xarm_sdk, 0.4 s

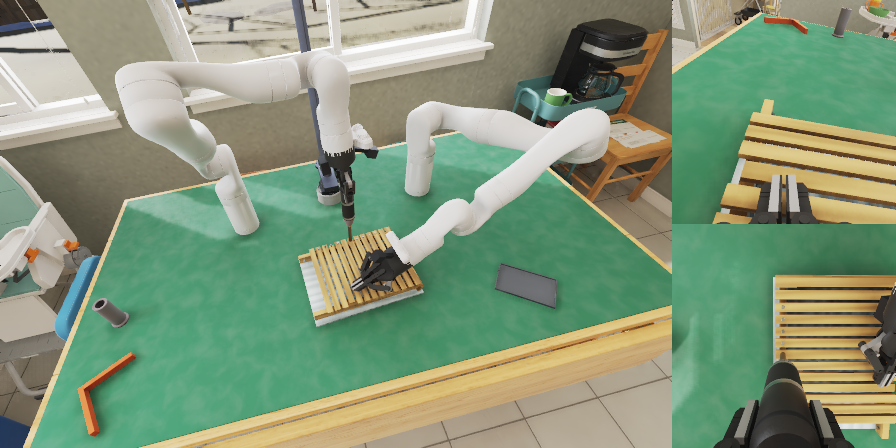R 280 14 254, 1 6 -100, 100 8 1, 36. L 456 -1 69, 7 -86 -50, -98 -16 15, 3. Camera 908 -95 795, -69 8 -72, 21 97 -10
right.set_servo_cartesian([279.9, 13.8, 254.1, 179.4, -3.2, 94.4])
right.set_gripper_position(358)
left.set_servo_cartesian([455.8, -0.8, 68.8, 163.6, -58.6, -66.3])
left.set_gripper_position(28)

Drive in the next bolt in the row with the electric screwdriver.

right.set_servo_cartesian([280.4, 13.3, 250.2, 179.3, -3.3, 94.3])
right.set_gripper_position(266)
left.set_servo_cartesian([455.8, -0.6, 66.4, 163.3, -58.3, -66.1])
left.set_gripper_position(70)
